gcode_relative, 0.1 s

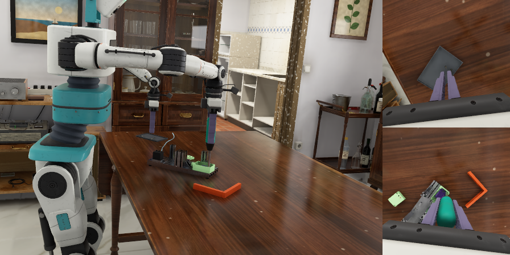R 534 -34 922, 1 0 -100, 0 -100 0, 37. L 301 557 808, 0 0 -100, 7 -100 0, 8. Base. Camera 319 -1539 1292, 9 97 -21, 99 -8 7

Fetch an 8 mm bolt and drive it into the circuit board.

T1 G91 G1 X0.0 Y-0.1 Z-0.6 A0.0 B0.0 C0.0 S0.4
T2 G91 G1 X0.0 Y0.0 Z0.0 A0.0 B0.0 C0.0 S9.0
